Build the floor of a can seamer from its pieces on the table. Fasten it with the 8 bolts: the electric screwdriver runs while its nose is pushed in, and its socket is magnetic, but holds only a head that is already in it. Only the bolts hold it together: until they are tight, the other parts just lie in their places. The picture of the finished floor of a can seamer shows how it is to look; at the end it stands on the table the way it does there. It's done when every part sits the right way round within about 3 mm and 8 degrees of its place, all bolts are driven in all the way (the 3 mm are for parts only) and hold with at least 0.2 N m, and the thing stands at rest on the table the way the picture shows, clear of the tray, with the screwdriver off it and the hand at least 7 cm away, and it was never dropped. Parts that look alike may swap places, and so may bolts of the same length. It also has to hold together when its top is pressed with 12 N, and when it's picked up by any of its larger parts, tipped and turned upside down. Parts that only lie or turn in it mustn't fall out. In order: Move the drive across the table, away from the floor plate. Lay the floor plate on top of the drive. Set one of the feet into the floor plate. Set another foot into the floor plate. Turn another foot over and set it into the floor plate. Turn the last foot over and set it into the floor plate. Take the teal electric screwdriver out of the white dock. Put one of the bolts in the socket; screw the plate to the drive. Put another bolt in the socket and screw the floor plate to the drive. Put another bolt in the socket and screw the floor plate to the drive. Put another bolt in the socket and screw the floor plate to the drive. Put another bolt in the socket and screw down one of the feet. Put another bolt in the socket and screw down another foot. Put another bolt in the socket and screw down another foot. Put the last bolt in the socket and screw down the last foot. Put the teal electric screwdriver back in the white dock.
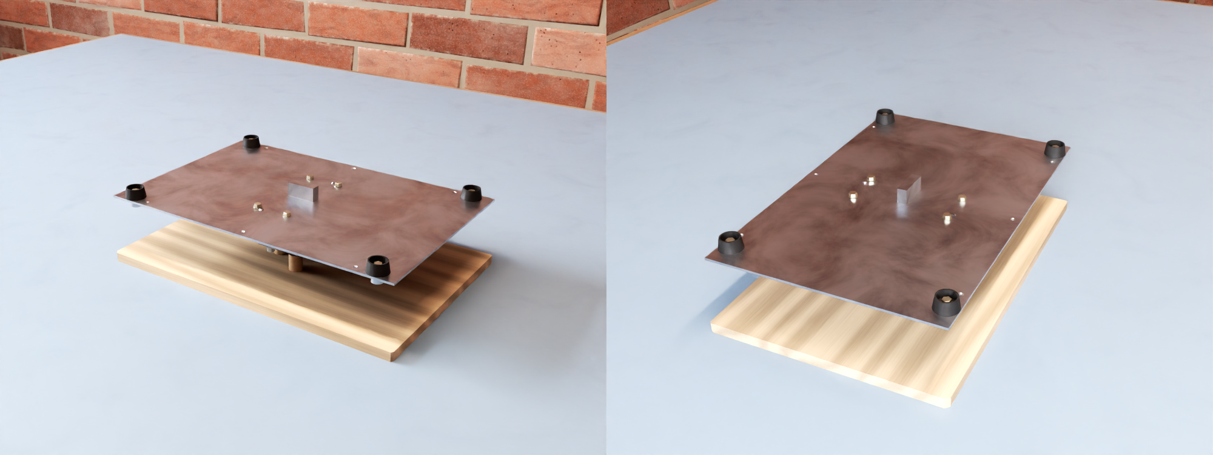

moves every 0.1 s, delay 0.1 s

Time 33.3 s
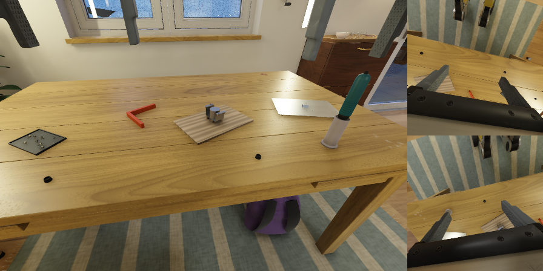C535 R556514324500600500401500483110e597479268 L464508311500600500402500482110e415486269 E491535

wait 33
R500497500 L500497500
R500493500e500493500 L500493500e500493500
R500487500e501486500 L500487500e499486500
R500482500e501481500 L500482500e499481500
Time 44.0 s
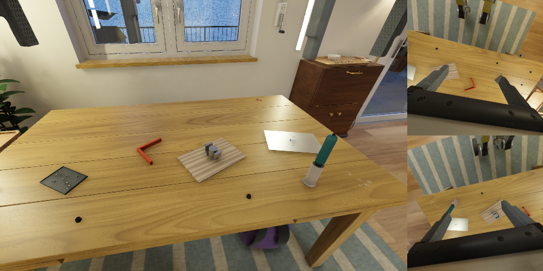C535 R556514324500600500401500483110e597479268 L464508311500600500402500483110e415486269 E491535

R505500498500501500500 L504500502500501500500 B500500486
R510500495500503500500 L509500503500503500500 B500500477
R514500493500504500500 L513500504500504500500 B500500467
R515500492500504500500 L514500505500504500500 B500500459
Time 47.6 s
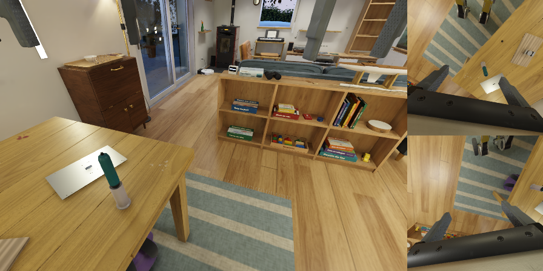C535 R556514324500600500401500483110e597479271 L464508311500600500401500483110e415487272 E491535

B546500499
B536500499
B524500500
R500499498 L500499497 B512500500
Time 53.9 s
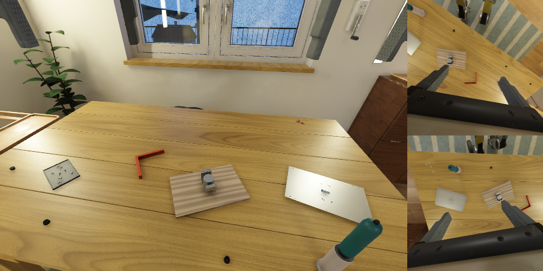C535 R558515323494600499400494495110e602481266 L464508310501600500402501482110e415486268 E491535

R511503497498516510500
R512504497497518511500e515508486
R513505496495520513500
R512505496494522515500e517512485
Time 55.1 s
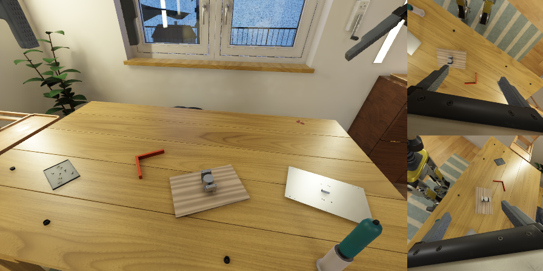C535 R569523320425566502468461586110e624505250 L464508310501600500402501482110e415486268 E491535

R492507505472518528500e513537499
R488506507469515529500e510538503
R484505508466511529500e507538507
R480503509464507529500e505538511
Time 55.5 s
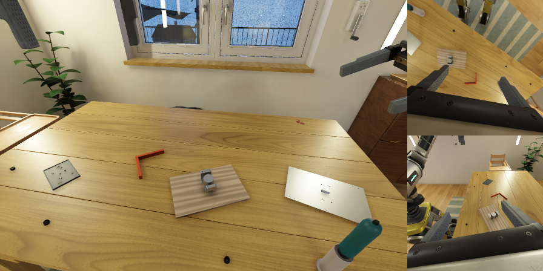C535 R566525322406535503500491600110e628517250 L464508311501600500402501482110e415486268 E491535

R476502511462503528500
R471501512460499526500
R467503512459495523500e494534524
R462503512463490520500e490532531 Le501501500
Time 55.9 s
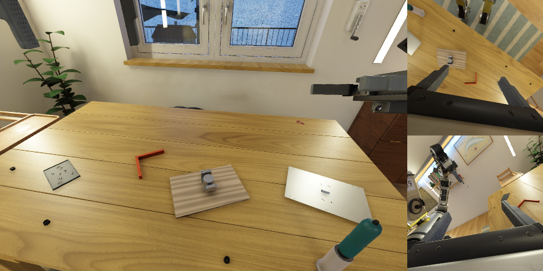C535 R554527327400490499494554584110e628537260 L464509310501600500402501482110e415486268 E491535

R454508509474486513500e484528539
R444510507489484506500e477525549
R444517503513486497500
R453527500535489491500e470513544
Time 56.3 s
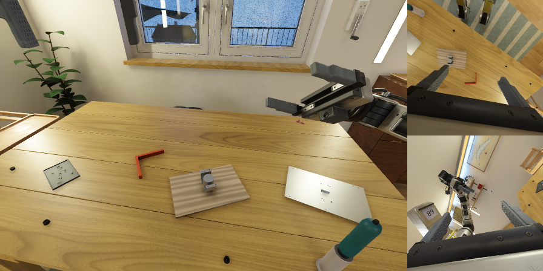C535 R534530330405475484470572563110e619548278 L464508310501600500402501482110e415486268 E491535

R460531501546490490500
R467533505550489490500
R472534510549488491500e468498533
R476532513547486491500
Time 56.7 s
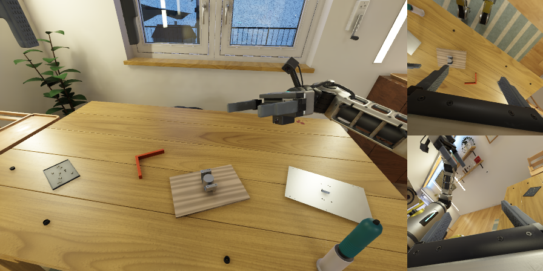C535 R517544332408507461463522591110e604550295 L464508310501600500402501482110e415486268 E491535

R480530516544485490500
R483528519541484489500
R485525520539482489500e466491522
R488521521536481489500
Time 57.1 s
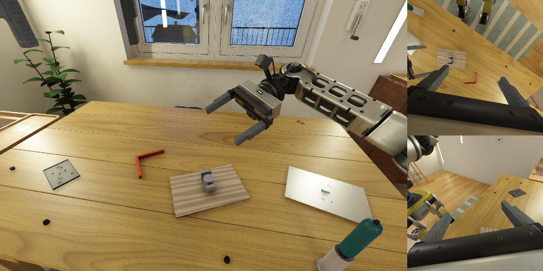C535 R508557339422547458442472576110e589546305 L464508310501600500402500482110e415486268 E491535

R491517522532481488500e467488516
R493512522529481487500
R494509521526482487500e469487511
R496505520524482486500
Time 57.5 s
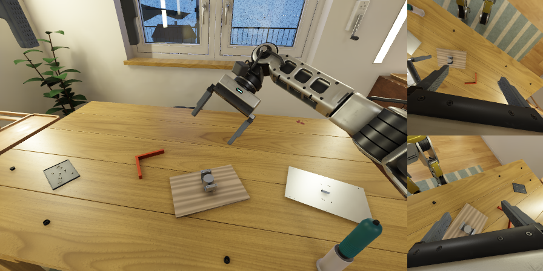C535 R504563348445577467418457537110e575540312 L464508310501600500402501482110e415486268 E491535

R498502518521483486500e472488507
R500499517518484486500 Le502502500
R500497515515485487500
R501494513513486487500e477488503
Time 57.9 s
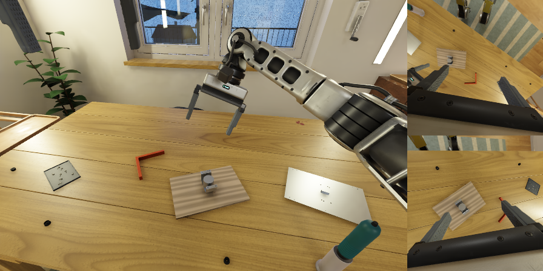C535 R504564356469593481405469503110e564534314 L464508311501600500402501482110e415486268 E491535

R501492511511488488500
R501493509509489489500e481492501
R501493508508491490500 Le500501500
R500494506506493491500
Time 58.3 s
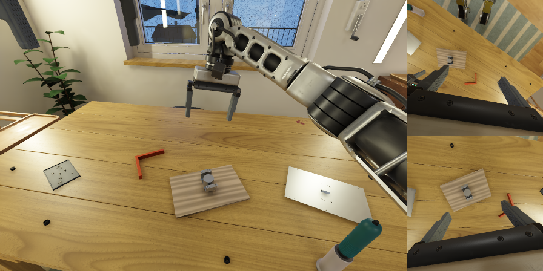C535 R504562361488599492403487481110e555532314 L464509310501600500402501482110e415487268 E491535

R501494505505494493500
R501493504504495495500
R501496503503496496500
R500497502502498497500e494500500
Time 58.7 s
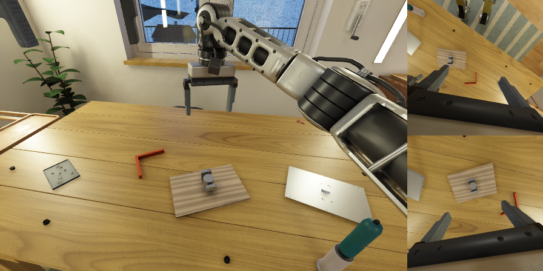C535 R504558363498600499404498472110e552527314 L464508310501600500402501482110e415486268 E491535

hold
hold
hold
hold
hold
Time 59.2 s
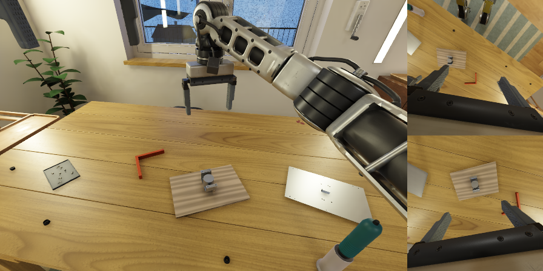C535 R504558363500600500404500471110e551528314 L464508310501600500402501482110e415486268 E491535

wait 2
R500503500500500500494
R500511500e504502500
R501521501500500500487 Le501501500
R501532502e509508501
R499541501500500500486 Le498497500
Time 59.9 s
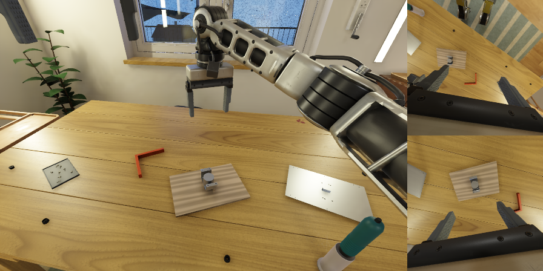C535 R505563363500600500404500471091e554529314 L464507310501600500402501482110e416486268 E491535

R500546500e507522501
R501545500500500500488 Le497496501
R502546500499500500500e504526499
R501538500500500501495
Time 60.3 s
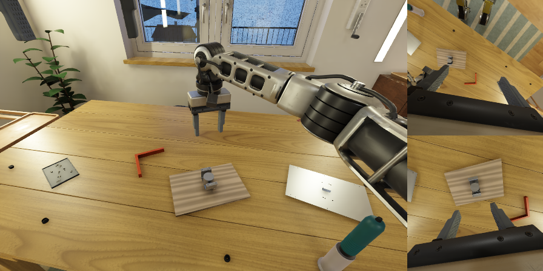C535 R505583363501600500404501471065e556538314 L464507310501600500402501482110e415486268 E491535

R500531499
R499517500
R499508499
hold
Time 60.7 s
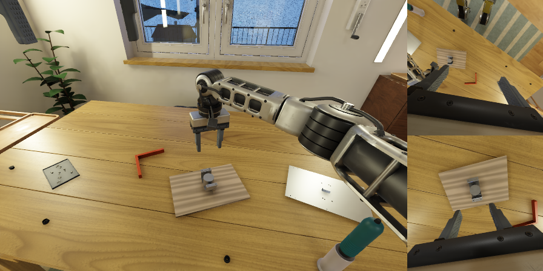C535 R505594363500600499404500471060e557543314 L464507310501600500402501482110e416486268 E491535

hold
hold
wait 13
R500502499
R501510495
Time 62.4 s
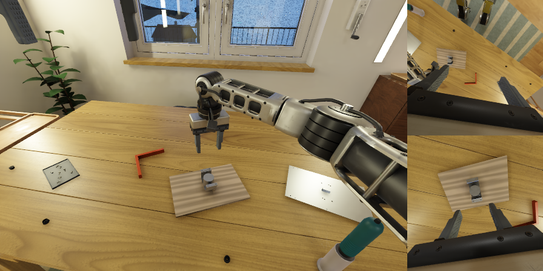C535 R505594363500600500404500471060e557543314 L464507310501600500402501482110e416486268 E491535

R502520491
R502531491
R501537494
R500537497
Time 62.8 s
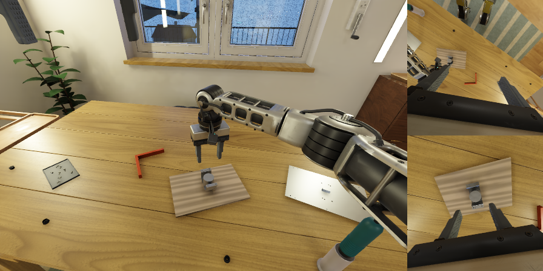C535 R505606360500600500404500471060e560550313 L464507310501600500402501482110e416486268 E491535

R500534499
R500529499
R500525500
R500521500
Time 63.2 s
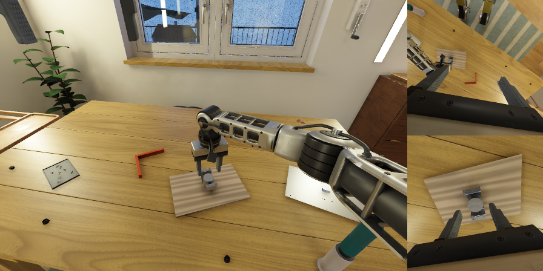C535 R505619359500600499404500471060e558555311 L464507310501600500402501482110e416486268 E491535

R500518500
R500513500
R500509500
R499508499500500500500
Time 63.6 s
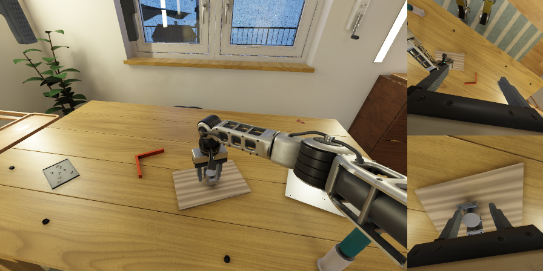C535 R506625360501600500404501471060e556558311 L464507310501600500402501482110e415486268 E491535

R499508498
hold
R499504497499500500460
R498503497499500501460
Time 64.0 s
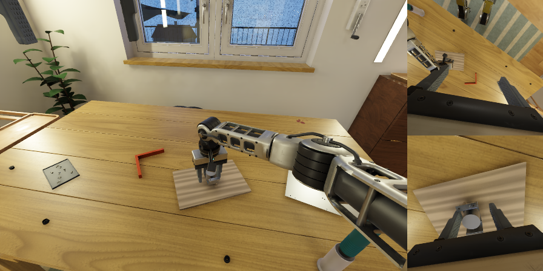C535 R506626360502600501404502471059e556558310 L464507310501600500402501482110e415486268 E491535

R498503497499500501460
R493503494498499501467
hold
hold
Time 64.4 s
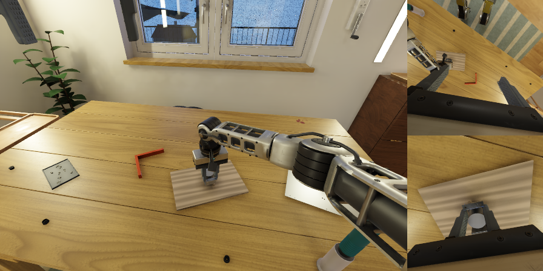C535 R506626360502600501404502472033e556558310 L464507310501600500402501482110e416486268 E491535

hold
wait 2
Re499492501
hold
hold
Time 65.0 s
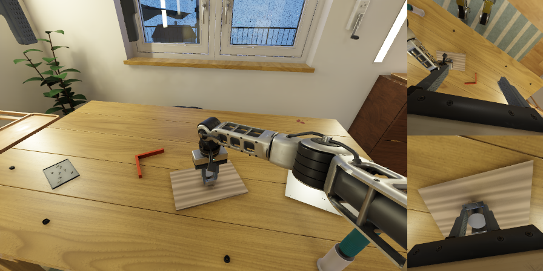C535 R506627360502600501404502472033e556556311 L464508310500600500402500482110e415486268 E491535

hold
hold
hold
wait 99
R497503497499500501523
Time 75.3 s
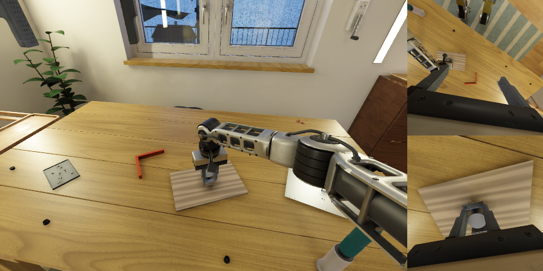C535 R506627360502600501404502472033e556556311 L464508310501600500402501482110e415486268 E491535

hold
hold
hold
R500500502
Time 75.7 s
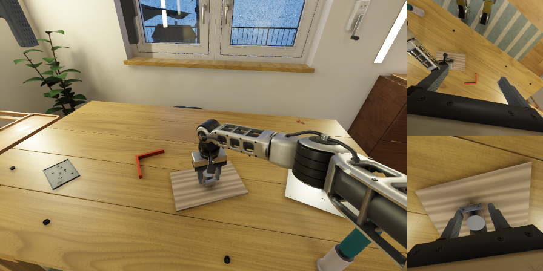C535 R505628359501600500404501472056e556557311 L464508310501600500402501482110e415486268 E491535

R498501506499500501500
R497501509
R497501509500500501500
R497501508
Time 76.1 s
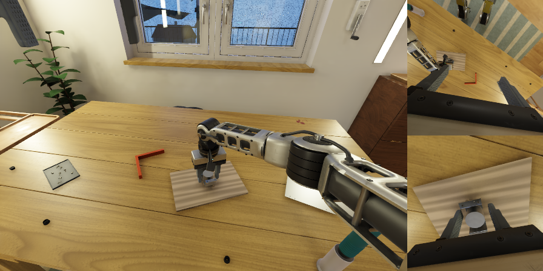C535 R504628362500600499404499472056e551557310 L464508310501600500402501482110e415486268 E491535

R499501506
R499500503
hold
hold
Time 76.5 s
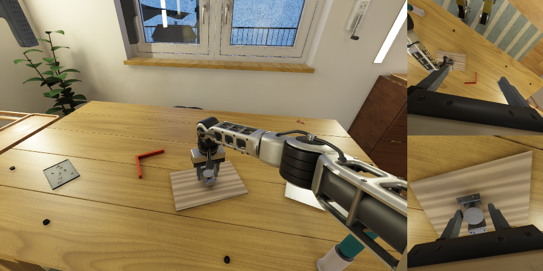C535 R504628364499600499404499472056e549557310 L464508310501600500402501482110e415486268 E491535

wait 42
R500500501
R501499502
R502498503500500500492
hold
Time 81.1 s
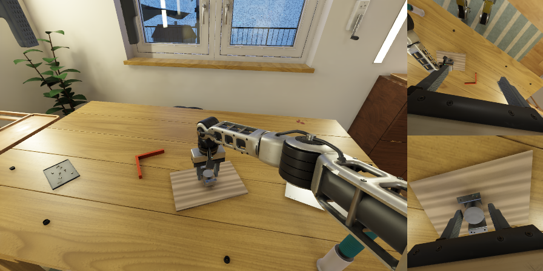C535 R504628365499600499404499472053e549556310 L464508310501600500402501482110e415486268 E491535

hold
hold
R500500500500500500460
R500500500500500500460
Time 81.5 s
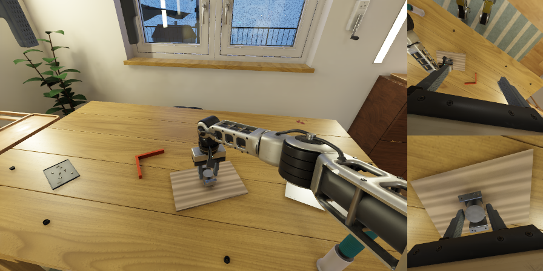C535 R505628365500600499404499472039e549556310 L464508310501600500402501482110e415486268 E491535

R500500500500500500490
R500500500500500500490
R500500500500500500490
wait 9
Re499495501
hold
hold
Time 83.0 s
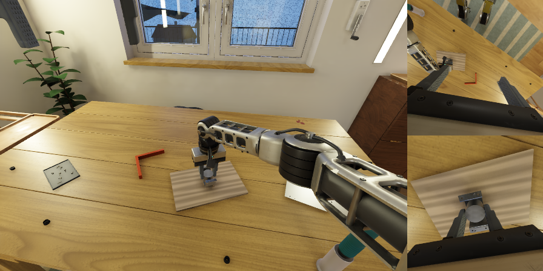C535 R505628365500600499404499472039e548556311 L464508310501600500402501482110e415486268 E491535

hold
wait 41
R499496499
R499488499
R495478496500501500500
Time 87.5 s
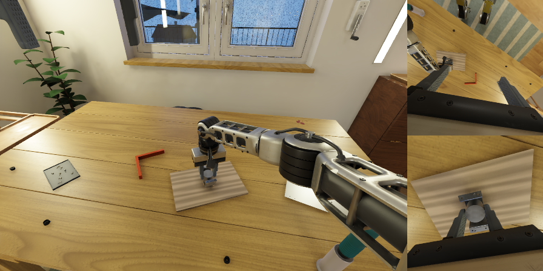C535 R505628364500600499404499472039e549555311 L464508310501600500402501482110e415486268 E491535

R487470489500504500500
R478473480500506501500
R471483472500508501500
R467494466500509500500
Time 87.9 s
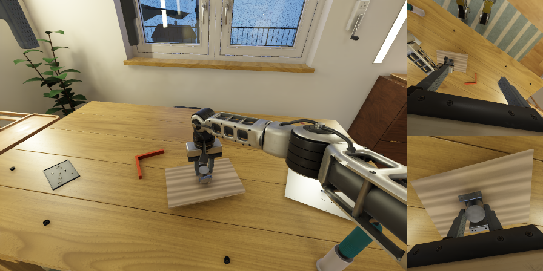C535 R498618358499600500402499479039e552551312 L464508310501600500402501482110e415486268 E491535

R465499463500509500500
R465500463499509500500
R464500463499509500500
R464499463500509500500
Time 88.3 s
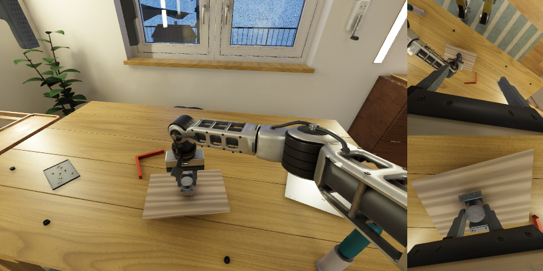C535 R483618343500600499400500493039e546552311 L464508310501600500402501482110e415486268 E491535

R464497463500509501500
R466498464499509501500
R468504467500509500500
R474511474500508500500
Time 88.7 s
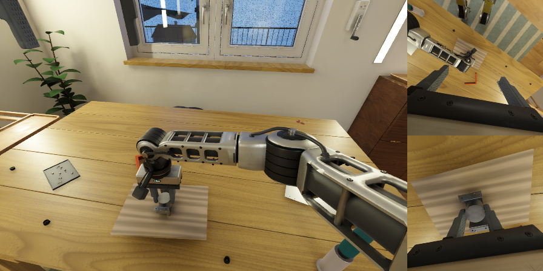C535 R468618327500600499400500507039e536554308 L464508310501600500402501482110e415486268 E491535

R485515486500506501500
R495514495500504501500
hold
R500500500
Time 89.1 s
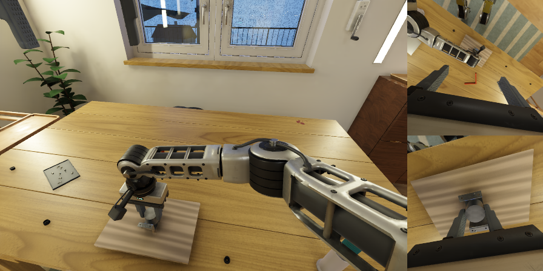C535 R462624322499600500401499516039e532557306 L464508310501600500402501482110e415486268 E491535

R500498501500500500500
hold
hold
hold
